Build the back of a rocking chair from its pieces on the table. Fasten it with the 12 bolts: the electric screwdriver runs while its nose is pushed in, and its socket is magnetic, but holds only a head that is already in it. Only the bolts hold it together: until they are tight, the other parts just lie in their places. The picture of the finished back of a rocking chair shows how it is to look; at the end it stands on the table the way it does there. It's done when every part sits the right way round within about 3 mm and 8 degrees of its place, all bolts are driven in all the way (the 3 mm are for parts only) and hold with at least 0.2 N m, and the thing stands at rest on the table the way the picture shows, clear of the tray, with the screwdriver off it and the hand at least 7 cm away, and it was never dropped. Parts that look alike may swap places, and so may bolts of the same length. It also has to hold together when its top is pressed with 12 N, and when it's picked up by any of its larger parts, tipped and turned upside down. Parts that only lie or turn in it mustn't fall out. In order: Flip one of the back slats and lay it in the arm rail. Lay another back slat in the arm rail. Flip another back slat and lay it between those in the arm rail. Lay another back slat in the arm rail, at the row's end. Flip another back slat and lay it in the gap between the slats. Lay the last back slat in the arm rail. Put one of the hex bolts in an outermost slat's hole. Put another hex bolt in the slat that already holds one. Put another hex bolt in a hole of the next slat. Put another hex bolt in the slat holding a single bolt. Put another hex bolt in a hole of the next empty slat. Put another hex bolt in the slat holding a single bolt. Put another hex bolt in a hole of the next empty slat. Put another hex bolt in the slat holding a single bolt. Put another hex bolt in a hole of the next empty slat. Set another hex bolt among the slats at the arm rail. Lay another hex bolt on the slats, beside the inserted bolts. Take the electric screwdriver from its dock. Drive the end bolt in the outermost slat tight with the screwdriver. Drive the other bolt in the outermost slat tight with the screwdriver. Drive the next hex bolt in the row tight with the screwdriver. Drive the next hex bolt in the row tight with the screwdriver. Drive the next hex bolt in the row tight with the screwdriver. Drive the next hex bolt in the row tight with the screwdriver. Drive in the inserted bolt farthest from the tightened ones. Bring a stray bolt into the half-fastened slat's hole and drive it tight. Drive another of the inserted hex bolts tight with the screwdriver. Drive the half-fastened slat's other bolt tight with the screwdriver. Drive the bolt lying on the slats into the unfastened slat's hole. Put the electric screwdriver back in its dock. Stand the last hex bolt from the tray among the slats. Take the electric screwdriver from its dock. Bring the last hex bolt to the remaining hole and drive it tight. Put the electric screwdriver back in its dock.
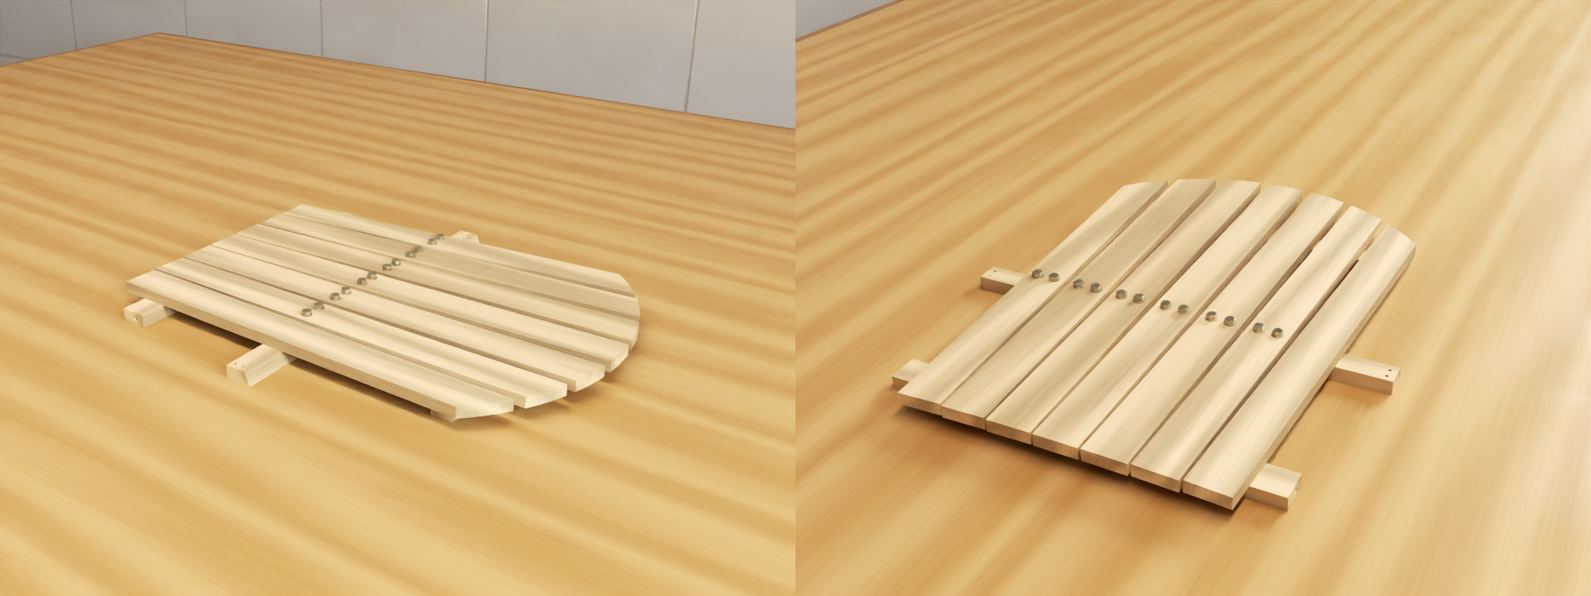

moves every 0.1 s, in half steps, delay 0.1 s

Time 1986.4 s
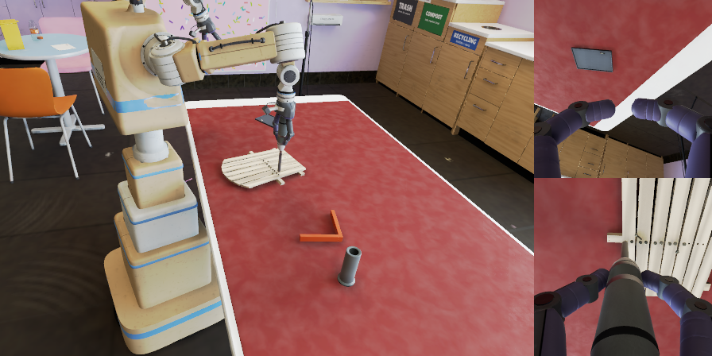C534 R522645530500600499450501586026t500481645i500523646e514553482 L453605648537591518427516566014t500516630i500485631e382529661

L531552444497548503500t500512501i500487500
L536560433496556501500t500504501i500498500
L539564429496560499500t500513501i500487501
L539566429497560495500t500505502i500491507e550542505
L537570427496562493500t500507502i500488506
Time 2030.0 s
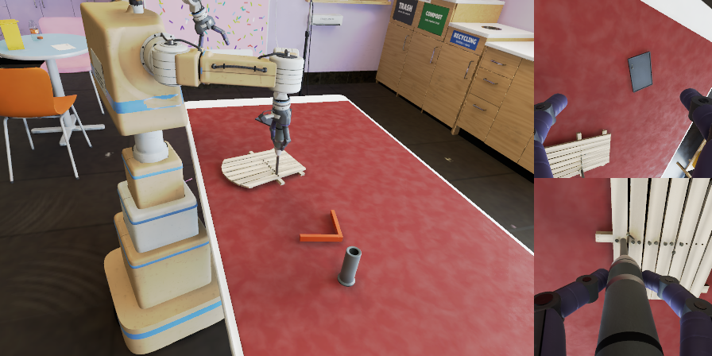C534 R521652533503600503449499586026t500481645i500523646e516571481 L451602650537590522571458557109t500563646i500438647e379526658

hold
hold
hold
hold
hold
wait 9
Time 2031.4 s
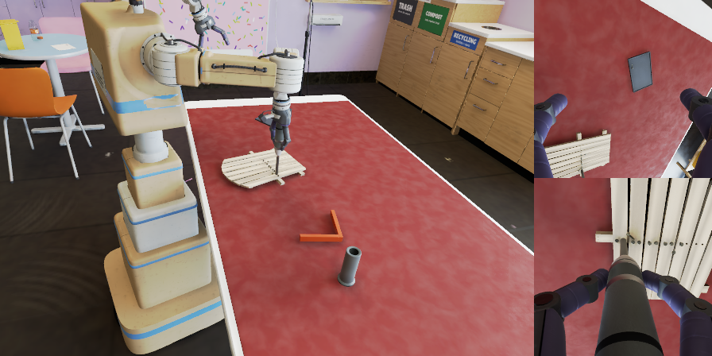C534 R521652533503600503449499586026t500481645i500523646e516571480 L451602650537590522571458557109t500563646i500438647e379526658

hold
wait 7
R497506495
R497500495
R502500490503500503500
R506502483511500507500e499498465
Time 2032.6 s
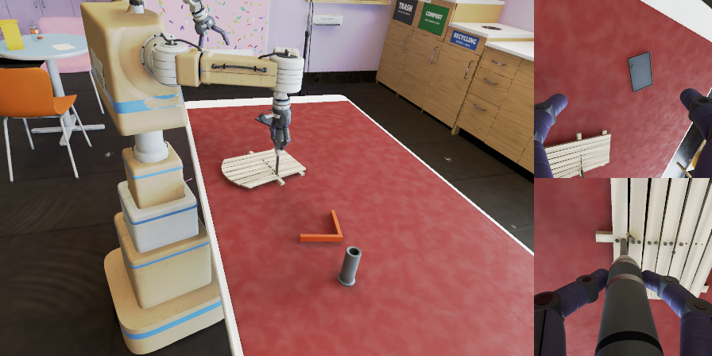C534 R521652533503600503449499586026t500481645i500523646e516571480 L452602650537590522571458557109t500563646i500438647e379526658

R508504475516500508500e497494446 Le506498501
R511504472518500511500e495492439
R512506470520500511500 Le502506499
R514504470520500511500
R514510470519502513500
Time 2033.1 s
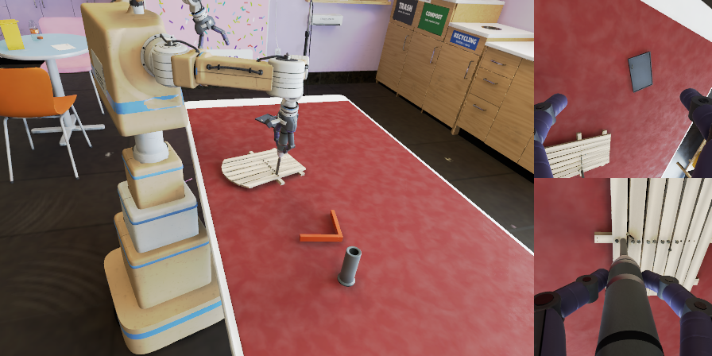C534 R524652528494598519450481584026t500481645i500523646e515569467 L452602650537590522571458557109t500563646i500438647e379526658

R511514472521502514500
R511512474520500511500
R511510474518500511500
R506506483513500507500
R500500492
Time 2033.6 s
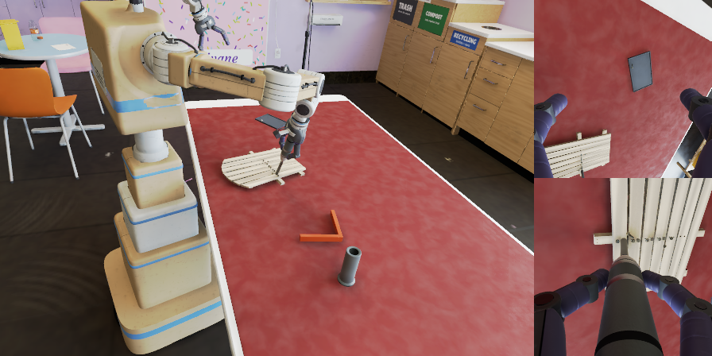C534 R527654522484592536453461579026t500481645i500523646e511573454 L452602650537590522571458557109t500563646i500438647e379525658

R497492497
R496488499
R496482499
R496476499498500500500
R494474507493500496500
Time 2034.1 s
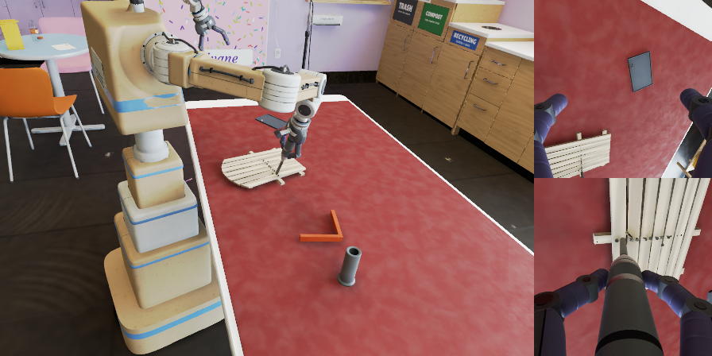C534 R527652521484592537454460579026t500480645i500523646e510572452 L452602650537590522571458557109t500563646i500438647e379525658

R490478516485500492500
R482480529478500488500
R477480535473500485500
R476482537469500484500e520466592
R477488535469500484500t500525488e514458600
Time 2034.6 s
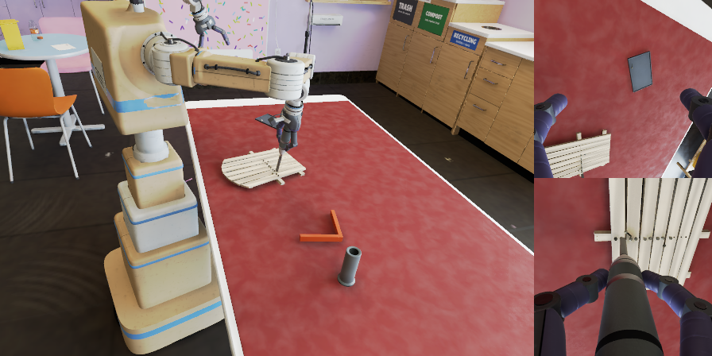C534 R524648527492598520451479584026t500481645i500523646e513568461 L452602650537590522571458557109t500563646i500438647e379525658

R480492530475500485500 Le504502499
R484496521482500489500
R491494512491500494500
R496500501497500497500
hold
